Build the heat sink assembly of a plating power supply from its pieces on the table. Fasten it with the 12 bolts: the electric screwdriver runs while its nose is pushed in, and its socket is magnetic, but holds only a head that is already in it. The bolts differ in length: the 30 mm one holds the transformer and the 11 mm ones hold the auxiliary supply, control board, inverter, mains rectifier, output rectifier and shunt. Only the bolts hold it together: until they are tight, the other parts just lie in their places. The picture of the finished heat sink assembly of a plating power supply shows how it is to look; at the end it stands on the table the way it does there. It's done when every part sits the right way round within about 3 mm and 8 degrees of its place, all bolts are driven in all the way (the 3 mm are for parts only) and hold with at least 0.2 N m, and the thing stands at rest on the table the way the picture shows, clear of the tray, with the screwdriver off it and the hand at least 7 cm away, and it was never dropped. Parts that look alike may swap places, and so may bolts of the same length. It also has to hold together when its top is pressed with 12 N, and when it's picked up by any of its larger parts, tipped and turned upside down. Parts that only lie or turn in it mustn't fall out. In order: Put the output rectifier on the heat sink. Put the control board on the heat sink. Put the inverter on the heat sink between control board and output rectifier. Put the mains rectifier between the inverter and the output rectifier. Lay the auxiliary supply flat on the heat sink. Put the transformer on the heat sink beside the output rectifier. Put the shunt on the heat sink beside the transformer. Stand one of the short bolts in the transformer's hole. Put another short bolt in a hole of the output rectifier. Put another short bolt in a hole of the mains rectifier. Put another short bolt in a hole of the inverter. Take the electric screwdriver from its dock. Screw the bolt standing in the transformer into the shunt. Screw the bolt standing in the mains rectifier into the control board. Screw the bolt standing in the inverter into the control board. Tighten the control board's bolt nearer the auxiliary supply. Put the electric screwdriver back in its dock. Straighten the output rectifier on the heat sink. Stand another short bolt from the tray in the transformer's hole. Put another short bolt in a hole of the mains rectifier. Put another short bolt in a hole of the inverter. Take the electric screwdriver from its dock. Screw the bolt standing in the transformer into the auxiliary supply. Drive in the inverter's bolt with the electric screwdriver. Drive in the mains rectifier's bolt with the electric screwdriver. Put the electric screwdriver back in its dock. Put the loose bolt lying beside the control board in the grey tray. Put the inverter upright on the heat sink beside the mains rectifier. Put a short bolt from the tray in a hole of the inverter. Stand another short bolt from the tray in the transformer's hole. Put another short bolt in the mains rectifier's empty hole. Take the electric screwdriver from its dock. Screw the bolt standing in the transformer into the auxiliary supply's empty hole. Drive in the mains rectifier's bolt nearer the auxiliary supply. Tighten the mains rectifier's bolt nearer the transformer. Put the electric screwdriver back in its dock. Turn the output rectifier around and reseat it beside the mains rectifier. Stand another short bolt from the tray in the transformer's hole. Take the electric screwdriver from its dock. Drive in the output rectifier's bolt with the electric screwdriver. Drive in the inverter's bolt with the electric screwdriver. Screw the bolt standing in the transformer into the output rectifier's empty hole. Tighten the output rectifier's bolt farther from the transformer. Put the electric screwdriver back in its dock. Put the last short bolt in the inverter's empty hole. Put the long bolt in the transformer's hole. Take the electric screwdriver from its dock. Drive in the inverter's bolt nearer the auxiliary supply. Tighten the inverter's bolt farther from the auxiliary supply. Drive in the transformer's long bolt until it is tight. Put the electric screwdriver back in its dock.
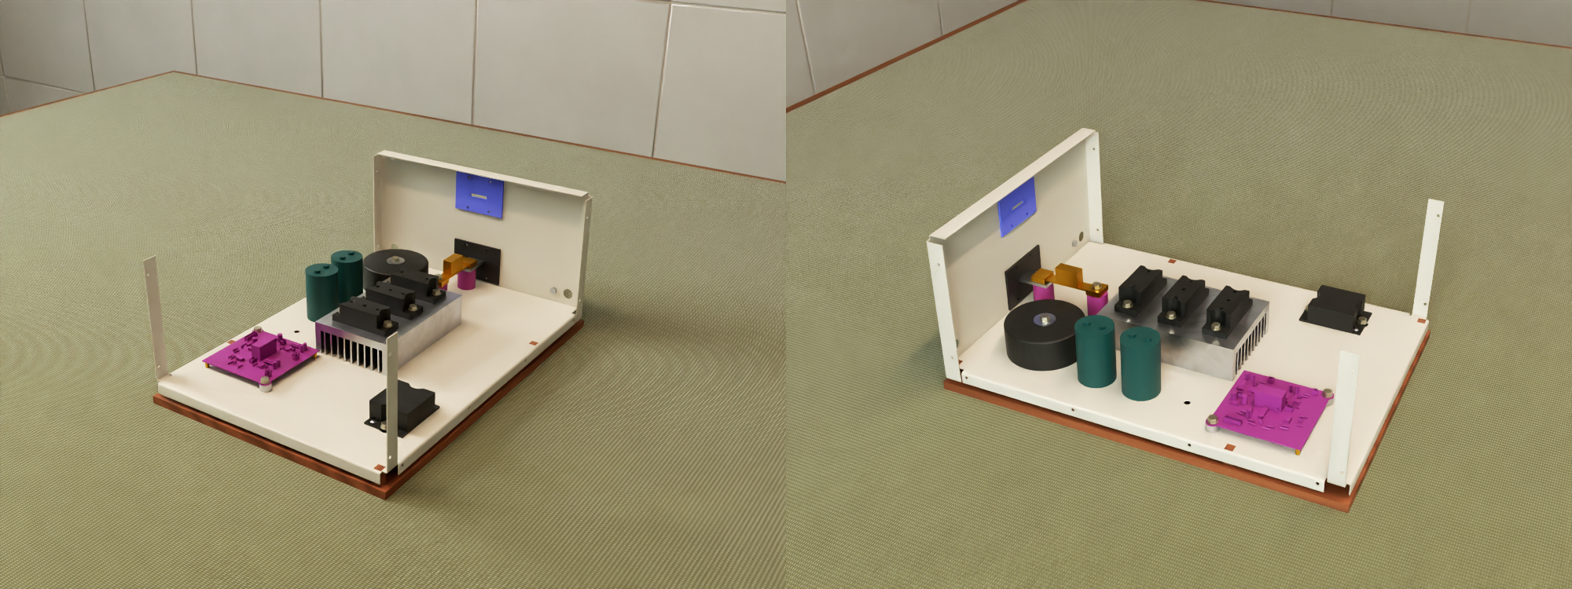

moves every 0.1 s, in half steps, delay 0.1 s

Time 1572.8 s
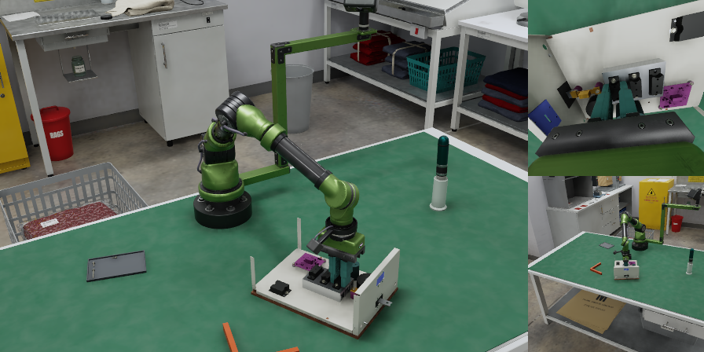C527 R537712531501600501418500558017e480622574

hold
hold
hold
hold
